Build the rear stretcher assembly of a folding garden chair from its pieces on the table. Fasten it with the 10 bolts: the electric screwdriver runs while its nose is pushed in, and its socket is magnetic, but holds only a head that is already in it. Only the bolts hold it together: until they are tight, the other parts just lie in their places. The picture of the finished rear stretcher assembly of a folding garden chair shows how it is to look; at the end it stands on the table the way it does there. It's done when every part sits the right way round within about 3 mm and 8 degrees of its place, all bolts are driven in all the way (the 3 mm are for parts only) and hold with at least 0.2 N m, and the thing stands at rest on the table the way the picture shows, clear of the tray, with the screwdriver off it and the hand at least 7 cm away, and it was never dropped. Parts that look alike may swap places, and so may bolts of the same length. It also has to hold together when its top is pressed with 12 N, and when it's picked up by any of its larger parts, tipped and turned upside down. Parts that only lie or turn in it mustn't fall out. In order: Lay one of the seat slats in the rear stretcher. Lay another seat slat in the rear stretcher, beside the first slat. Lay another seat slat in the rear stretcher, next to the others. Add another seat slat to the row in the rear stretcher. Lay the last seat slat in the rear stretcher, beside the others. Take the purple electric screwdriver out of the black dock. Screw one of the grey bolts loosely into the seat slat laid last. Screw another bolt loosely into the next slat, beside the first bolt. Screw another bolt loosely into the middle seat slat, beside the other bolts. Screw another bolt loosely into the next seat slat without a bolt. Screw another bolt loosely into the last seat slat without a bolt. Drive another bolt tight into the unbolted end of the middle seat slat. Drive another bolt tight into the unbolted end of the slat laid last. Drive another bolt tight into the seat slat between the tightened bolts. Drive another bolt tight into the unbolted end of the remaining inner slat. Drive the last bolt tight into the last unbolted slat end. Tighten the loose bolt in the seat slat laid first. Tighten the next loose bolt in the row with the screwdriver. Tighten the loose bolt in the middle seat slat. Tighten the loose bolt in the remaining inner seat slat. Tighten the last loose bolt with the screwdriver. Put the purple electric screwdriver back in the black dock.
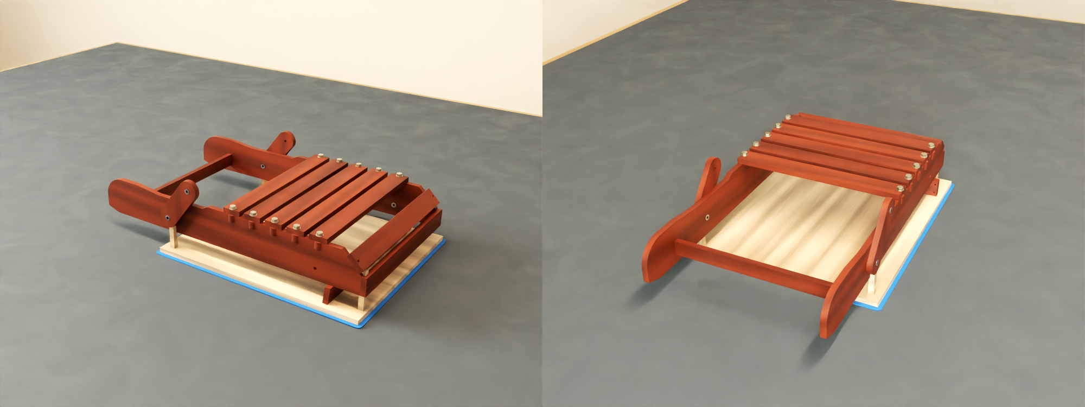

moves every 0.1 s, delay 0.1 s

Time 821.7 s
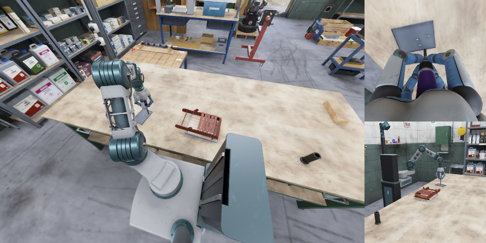C553 R432664405500600503599500511020t500480655i520500655m500519655r481500654e440562342 E425554

R500503500i462490472m502471481r535490474
R500502500500485500500i462490472m502471481r535490474
R500499500500464500500i462490472m502471481r535490474
R500498500499452500500i462490472m502471481r535490474
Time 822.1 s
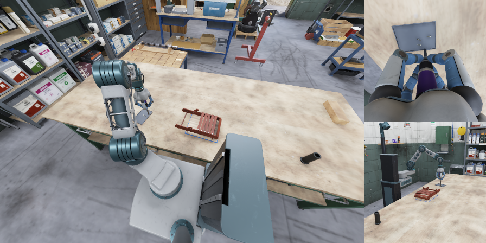C553 R432665405500600503596500527020t500480655i520500655m500519655r481500654e440562342 E425554

R501498501499450500500i462490472m502471481r535490474
R500499500500479500500i462490472m502471481r535490474
R500499499500520500500i462490472m502471481r535490474
R499499499500545500500i462490472m502471481r535490474
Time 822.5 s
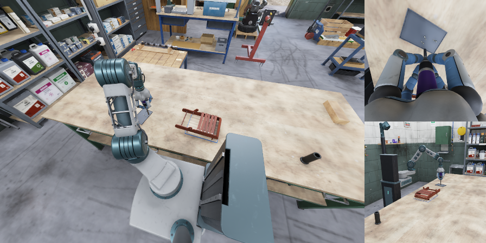C553 R432665405499600502576500565020t500480655i520500655m500519655r481500654e441561343 E425554

R499499500500551500500i462490472m502471481r535490474
R500500501500537500500i462490472m502471481r535490474
Ri462490472m502471481r535490474
R501500500501503500500i462490472m502471481r535490474
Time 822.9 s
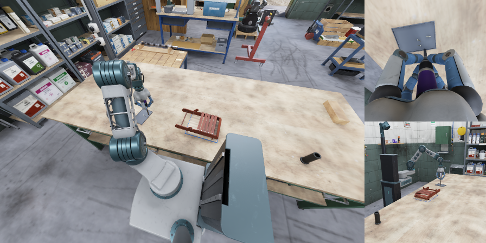C553 R432665405500600502599500512020t500480655i520500655m500519655r481500654e440562343 E425554

Ri462490472m502471481r535490474
Ri462490472m502471481r535490474
Ri462490472m502471481r535490474
Ri462490472m502471481r535490474
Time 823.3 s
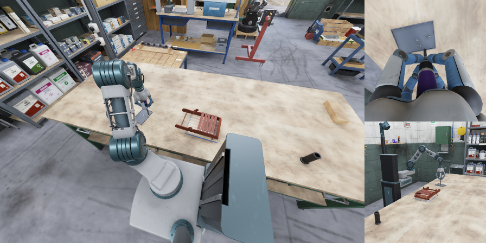C553 R432665405500600503599500511020t500480655i520500655m500519655r481500654e440562342 E425554

Ri462490472m502471481r535490474
Ri462490472m502471481r535490474
Ri462490472m502471481r535490474
Ri462490472m502471481r535490474
R500497500i462490472m502471481r535490474
R500493500i462490472m502471481r535490474
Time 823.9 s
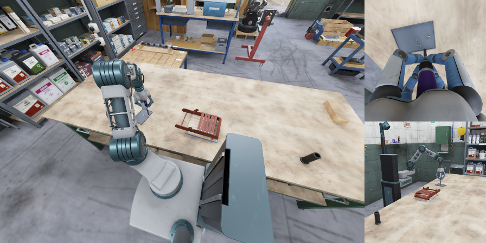C553 R432665405500600503599500511020t500480655i520500655m500519655r481500654e440562342 E425554

R500486500i462490472m502471481r535490474
R501480499500501500500i462490472m502471481r535490474
R501474499500503500500i462490472m502471481r535490474
R501470500500505500500i462490472m502471481r535490474
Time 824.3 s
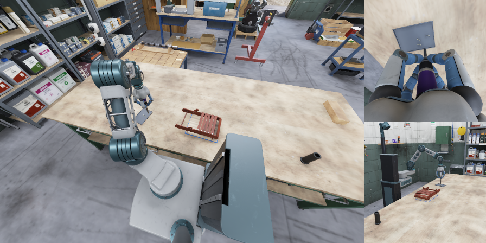C553 R432660405500600503599500511020t500480655i520500655m500519655r481500654e440560340 E425554

R503467500500505500500i462490472m502471481r535490474
R508467499499506500500i462490472m502471481r535490474
R515472499499507500500i462490472m502471481r535490474
R521478498500507500500i462490472m502471481r535490474
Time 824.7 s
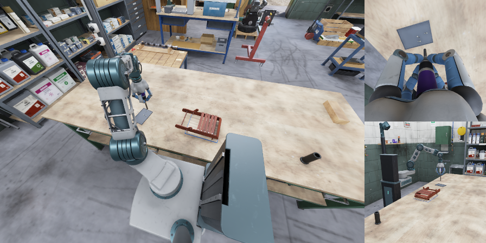C553 R434647405500600503600500503020t500480655i520500655m500519655r481500654e442557336 E425554

R528485498500508500500i462490472m502471481r535490474
R534490498500508500500i462490472m502471481r535490474
R541496498500509499500i462490472m502471481r535490474
R545498497500509499500i462490472m502471481r535490474
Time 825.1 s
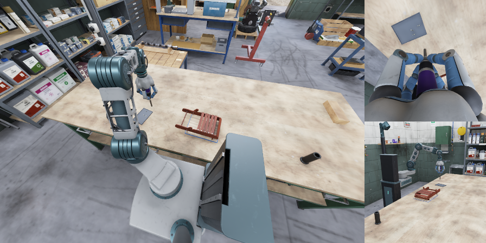C553 R445640404500600503600500491020t500480655i520500655m500520655r481500654e446554333 E425554

R548499495500509500500i462490472m502471481r535490474
R550498496500509500500i462490472m502471481r535490474
R552499497499510500500i462490472m502471481r535490474
R552499497500510500500i462490472m502471481r535490474
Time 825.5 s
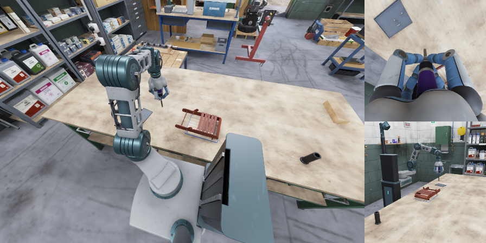C553 R465640402501600503598500478020t500480655i520500655m500520655r481500654e453553332 E425554

R552499497500509500500i462490472m502471481r535490474
R551498496500509499500i462490472m502471481r535490474
R550498497500510499500i462490472m502471481r535490474
R549499497500510500500i462490472m502471481r535490474
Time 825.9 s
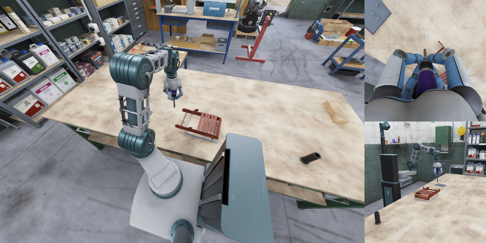C553 R488639400501600502593500464020t500480655i520500655m500520655r481500654e462553335 E425554

R549500497500509500500i462490472m502471481r535490474
R550500497500508500500i462490472m502471481r535490474
R549499496500508500500i462490472m502471481r535490474
R549499495500508499500i462490472m502471481r535490474
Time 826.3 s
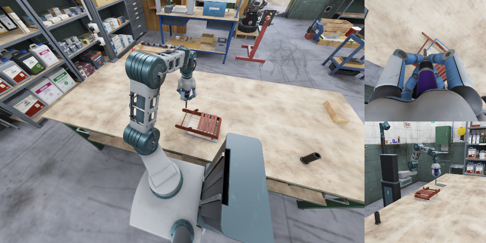C553 R509640399501600502588500452020t500480655i520500655m500520655r481500654e472554338 E425554

R546500496500507499500i462490472m502470481r535490474
R540501496500507500500i462490472m502470481r535490474
R534503497501506500500i462490472m502470480r535490474
R528505498501505499500i462490472m502470480r535490474
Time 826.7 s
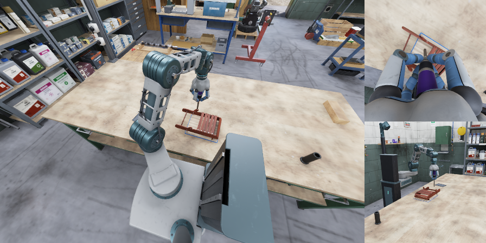C553 R529640397501600502582500442020t500480655i520500655m500519655r481500654e483557342 E425554

R520507499500504499500i462490472m502470480r535490474
R513509499i462490472m502470480r535490474
R507510499500501500500i462490472m502470480r535490474
R502508499i462490472m502470480r535490474
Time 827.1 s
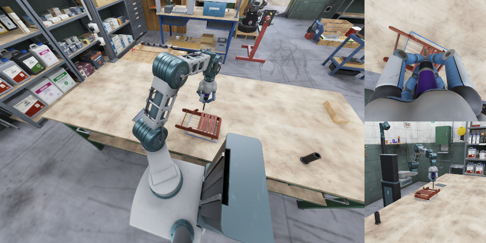C553 R538643396502600502578500438020t500480655i520500655m500519655r481500654e490559344 E425554

R500505500i462490472m502470480r535490474
Ri462490472m502470480r535490474
Ri462490472m502470480r535490474
Ri462490472m502470480r535490474
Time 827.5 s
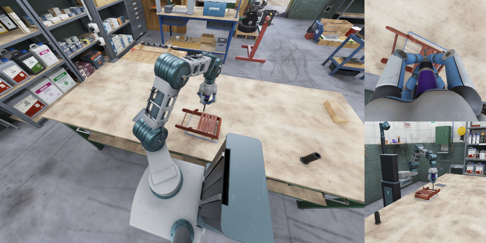C553 R539646396502600502578500437020t500480655i520500655m500519655r481500654e491560344 E425554

Ri462490472m502470480r535490474
Ri462490472m502470480r535490474
Ri462490472m502470480r535490474
Ri462490472m502470480r535490474
Ri462490472m502470480r535490474
Ri462490472m502470480r535490474
Ri462490472m502470480r535490474
Ri462490472m502470480r535490474
Ri462490472m502470480r535490474
Ri462490472m502470480r535490474
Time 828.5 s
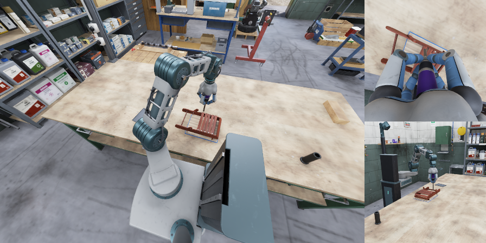C553 R539646396502600502578500438020t500480655i520500655m500519655r481500654e490560344 E425554

Ri462490472m502470480r535490474
Ri462490472m502470480r535490474
Ri462490472m502470480r535490474
Ri462490472m502470480r535490474
Ri462490472m502470480r535490474
Ri462490472m502470480r535490474
Ri462490472m502470480r535490474
Ri462490472m502470480r535490474
Ri462490472m502470480r535490474
Ri462490472m502470480r535490474
Ri462490472m502470480r535490474
Ri462490472m502470480r535490474
Ri462490472m502470480r535490474
Ri462490472m502470480r535490474
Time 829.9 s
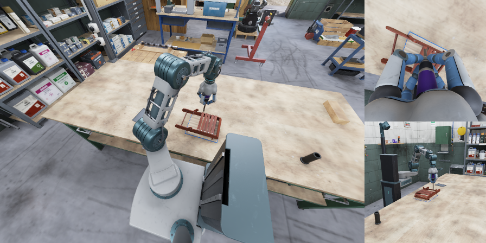C553 R539646396502600502578500438020t500480655i520500655m500519655r481500654e490560344 E425554

Ri462490472m502470480r535490474
Ri462490472m502470480r535490474
Ri462490472m502470480r535490474
Ri462490472m502470480r535490474
Ri462490472m502470480r535490474
Ri462490472m502470480r535490474
Ri462490472m502470480r535490474
R500501501i462490472m502470480r535490474
R500505503i462490472m502470480r535490474
R500506503i462490472m502470480r535490474
R500503501i462490472m502470480r535490474
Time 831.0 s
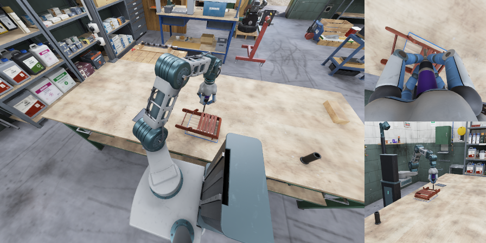C553 R539648397502600502578500438020t500480655i520500655m500519655r481500654e491560345 E425554

R500500500i462490472m502470480r535490474
Ri462490472m502470480r535490474
Ri462490472m502470480r535490474
Ri462490472m502470480r535490474
Ri462490472m502470480r535490474
Ri462490472m502470480r535490474
Ri462490472m502470480r535490474
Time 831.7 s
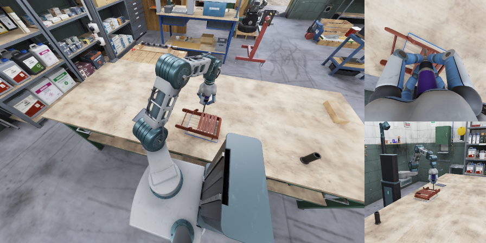C553 R539648397502600502578500438020t500480655i520500655m500519655r481500654e491560345 E425554

Ri462490472m502470480r535490474
Ri462490472m502470480r535490474
Ri462490472m502470480r535490474
R500499499i462490472m502470480r535490474
Ri462490472m502470480r535490474
Ri462490472m502470480r535490474
Ri462490472m502470480r535490474
Ri462490472m502470480r535490474
Ri462490472m502470480r535490474
Ri462490472m502470480r535490474
Ri462490472m502470480r535490474
Ri462490472m502470480r535490474
R500500500i462490472m502470480r535490474
Ri462490472m502470480r535490474
Ri462490472m502470480r535490474
Ri462490472m502470480r535490474
Ri462490472m502470480r535490474
Ri462490472m502470480r535490474
Ri462490472m502470480r535490474
Ri462490472m502470480r535490474
R500500500i462490472m502470480r535490474
R500502500i462490472m502470480r535490474
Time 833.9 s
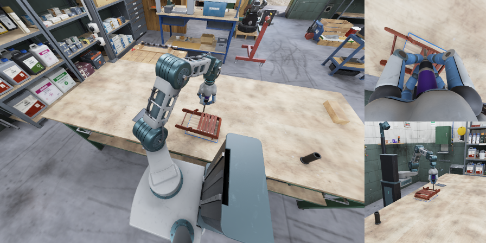C553 R539649397502600502578500438020t500480655i520500655m500519655r481500654e491560345 E425554

R500503500i462490472m502470480r535490474
R500500499i462490472m502470480r535490475
Ri462490472m502470480r535490475
R500498500i462490472m502470480r535490474
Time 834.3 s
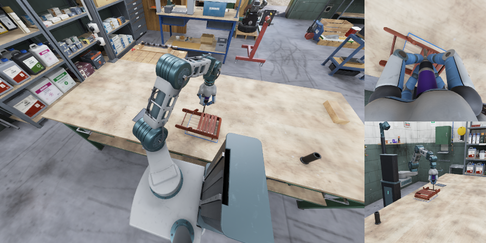C553 R539650397502600502578500438020t500480655i520500655m500519655r481500654e491561346 E425554

Ri462490472m502470480r535490474
Ri462490472m502470480r535490475
Ri462490472m502470480r535490475
Ri462490472m502470480r535490475
Ri462490472m502470480r535490475
Ri462490472m502470480r535490475
Ri462490472m502470480r535490475
Ri462490472m502470480r535490475
Ri462490472m502470480r535490475
Ri462490472m502470480r535490475
Ri462490472m502470480r535490475
Ri462490472m502470480r535490475
Ri462490472m502470480r535490475
Ri462490472m503470480r535490475
Ri462490472m503470479r535490474
Ri462490472m503470479r535490474
Ri462490472m503470480r535490475
Ri462490472m503470480r535490475
Ri462490472m503470480r535490475
R499500499i462490472m503470480r535490475
R499501499i462490472m503470480r535490475
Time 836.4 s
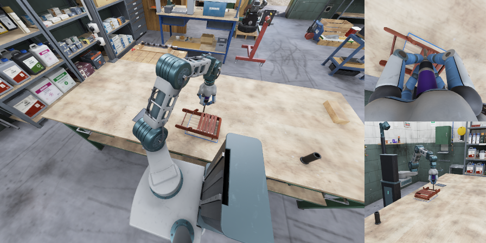C553 R539649397502600502578500438020t500480655i520500655m500519655r481500654e491561346 E425554

R499501499i462490472m503470479r535490474
R499501500i462490472m503470479r535490474
R500501500i462490472m503470479r535490474
R500501500i462490472m503470480r535490475
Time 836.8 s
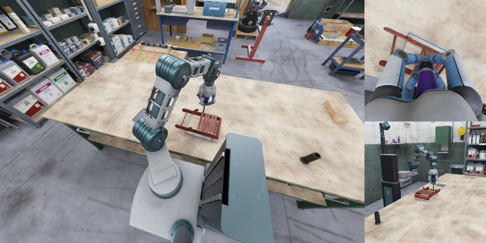C553 R539650397502600502578500437020t500480655i520500655m500519655r481500654e491561346 E425554

Ri462490472m503470479r535490474
Ri462490472m503470479r535490474
Ri462490472m503470479r535490474
Ri462490472m503470479r535490474
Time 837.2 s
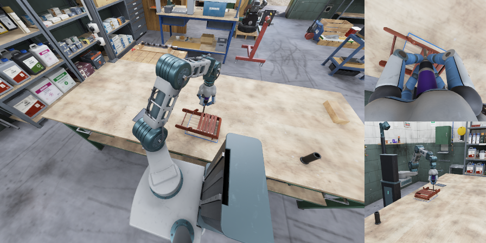C553 R539650397502600502578500438020t500480655i520500655m500519655r481500654e491561346 E425554

Ri462490472m503470479r535490474
Ri462490472m503470479r535490474
Ri462490472m503470479r535490474
Ri462490472m503470480r535490475
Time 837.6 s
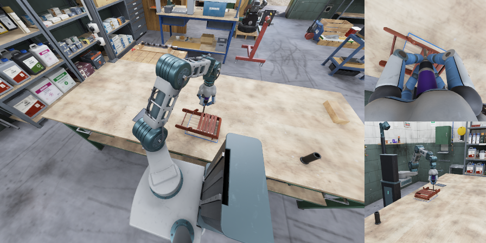C553 R539650397502600502578500438020t500480655i520500655m500519655r481500654e491561346 E425554

R501500500i462490472m503470480r535490475
Ri462490472m503470479r535490474
R501500499i462490472m503470479r535490474
R501499499i462490472m503470479r535490474
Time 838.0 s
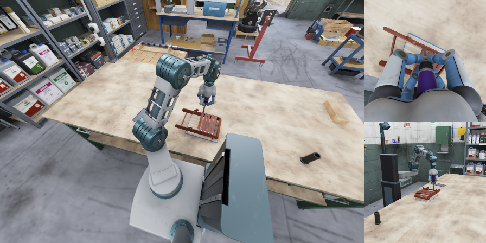C553 R539650397502600502578500438020t500480655i520500655m500520655r481500654e492561346 E425554

R502499499i462490472m503470480r535490475
R502499501i462490472m503470480r535490475
Ri462490472m503470480r535490475
R500499501i462490472m503470480r535490475
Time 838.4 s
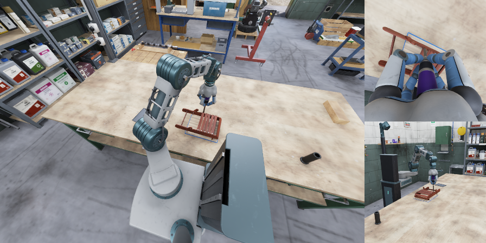C553 R539650397502600502578500437020t500480655i520500655m500520655r481500654e492561346 E425554

R499499501i462490472m503470480r535490475
R498500501i462490472m503470480r535490475
R498500500i462490472m503470480r535490475
R499499498i462490472m503470480r535490475
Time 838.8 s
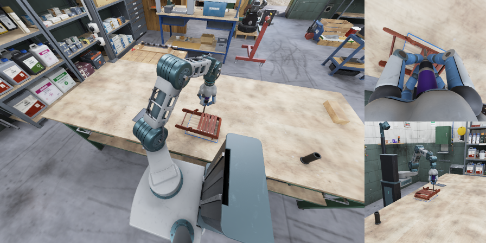C553 R539650397502600502578500437020t500480655i520500655m500520655r481500654e492561346 E425554

Ri462490472m503470480r535490475
R500500499i462490472m503470480r535490474
R500500500i462490472m503470480r535490474
Ri462490472m503470480r535490475
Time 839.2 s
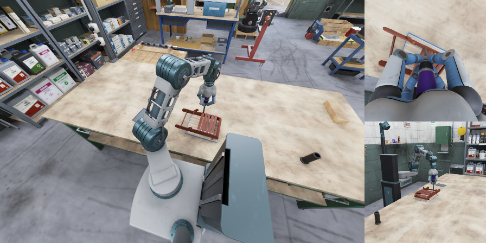C553 R539650397502600502578500438020t500480655i520500655m500520655r481500654e491561346 E425554

Ri462490472m503470480r535490475
R500500500i462490472m503470480r535490475
Ri462490472m503470480r535490474
Ri462490472m503470480r535490474
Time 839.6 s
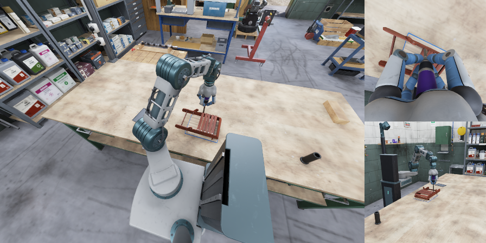C553 R539650397502600502578500438020t500480655i520500655m500520655r481500654e492561346 E425554

Ri462490472m503470480r535490475
Ri462490472m503470480r535490475
Ri462490472m503470480r535490475
R500501500t501525485i462490472m503470480r535490474
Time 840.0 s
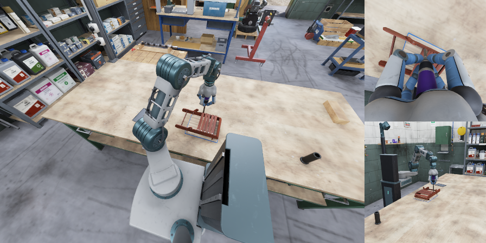C553 R539650397502600502578500437020t500480655i520500655m500520655r481500654e492561346 E425554

R500503500t501525485i462490472m503470480r535490474
R500504500t501525485i462490472m503470480r535490474
R500505500t501525485i462490472m503470480r535490474
R500505499i462490472m503470480r534490475
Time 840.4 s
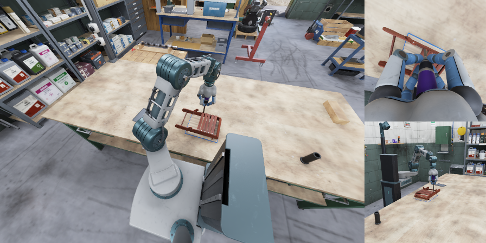C553 R539651397502600502578500438020t500481655i520500655m500519655r481500654e492561346 E425554

Rt501524486i462490472m503470480r534490475
Rt501524486i462490472m503470480r534490475
Rt501524486i462490472m503470480r534490475
Rt501525485i462490472m503470480r534490475
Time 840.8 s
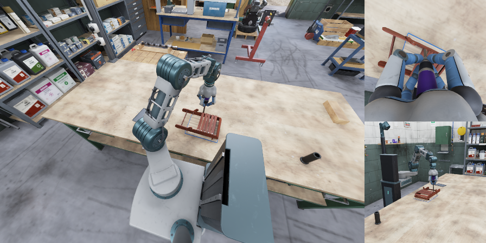C553 R539651397502600502578500438020t500480655i520500655m500519655r481500654e492561346 E425554

Rt501525485i462490472m503470480r534490475
Rt501524486i462490472m503470480r534490475
R500504500t501524486i462490472m503470480r534490475
Ri462490472m503470480r534490475
